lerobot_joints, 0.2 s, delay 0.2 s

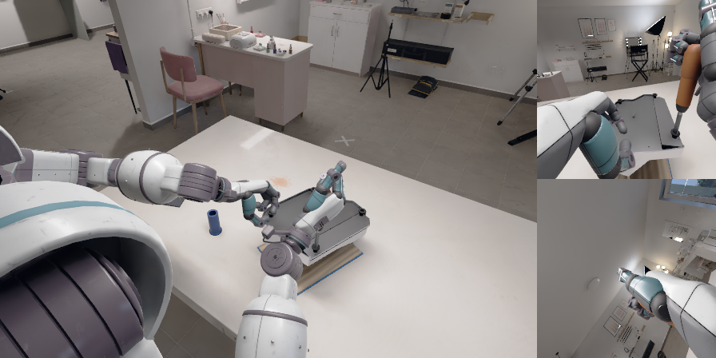R joints 2 22 -15 123 93 27 3, 601 -173 402, 77 57 30, 48 -82 31, 0, tips 84 118 98, 32 61 94, 7 60 89. L joints 51 36 -70 129 12 -74 94, 524 -73 232, 12 -46 -88, -99 -5 -11, 3, tips 24 -41 133, 27 -75 136, 9 -54 93. Torso joints 561. Base. Camera 16 -441 884, 63 46 -63, 58 -81 -1
{"right_j1.pos": 2.4, "right_j2.pos": 22.1, "right_j3.pos": -15.5, "right_j4.pos": 123.2, "right_j5.pos": 93.3, "right_j6.pos": 26.9, "right_j7.pos": 2.5, "right_grip.pos": 0, "right_thumb_x.pos": 83.8, "right_thumb_y.pos": 117.8, "right_thumb_z.pos": 98.3, "right_index_x.pos": 31.7, "right_index_y.pos": 60.6, "right_index_z.pos": 93.9, "right_middle_x.pos": 6.7, "right_middle_y.pos": 59.8, "right_middle_z.pos": 89.0, "left_j1.pos": 51.2, "left_j2.pos": 36.3, "left_j3.pos": -70.3, "left_j4.pos": 129.3, "left_j5.pos": 12.5, "left_j6.pos": -74.1, "left_j7.pos": 93.6, "left_grip.pos": 3, "left_thumb_x.pos": 24.3, "left_thumb_y.pos": -41.1, "left_thumb_z.pos": 133.3, "left_index_x.pos": 26.6, "left_index_y.pos": -75.3, "left_index_z.pos": 135.6, "left_middle_x.pos": 8.8, "left_middle_y.pos": -54.0, "left_middle_z.pos": 92.7, "t1.pos": 560.9, "forward.pos": 0.0, "left.pos": 0.0, "turn_left.pos": 0.0}

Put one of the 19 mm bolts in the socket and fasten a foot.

{"right_j1.pos": 2.3, "right_j2.pos": 22.1, "right_j3.pos": -15.6, "right_j4.pos": 122.7, "right_j5.pos": 91.8, "right_j6.pos": 27.1, "right_j7.pos": 4.2, "right_grip.pos": 0, "right_thumb_x.pos": 82.8, "right_thumb_y.pos": 118.2, "right_thumb_z.pos": 98.5, "right_index_x.pos": 31.8, "right_index_y.pos": 60.9, "right_index_z.pos": 90.8, "right_middle_x.pos": 6.7, "right_middle_y.pos": 59.8, "right_middle_z.pos": 85.0, "left_j1.pos": 51.3, "left_j2.pos": 36.3, "left_j3.pos": -70.3, "left_j4.pos": 129.3, "left_j5.pos": 12.5, "left_j6.pos": -74.2, "left_j7.pos": 93.5, "left_grip.pos": 3, "left_thumb_x.pos": 24.3, "left_thumb_y.pos": -40.6, "left_thumb_z.pos": 133.2, "left_index_x.pos": 26.6, "left_index_y.pos": -75.2, "left_index_z.pos": 135.5, "left_middle_x.pos": 8.8, "left_middle_y.pos": -54.0, "left_middle_z.pos": 92.8, "t1.pos": 560.5, "forward.pos": 0.0, "left.pos": -0.1, "turn_left.pos": 0.0}
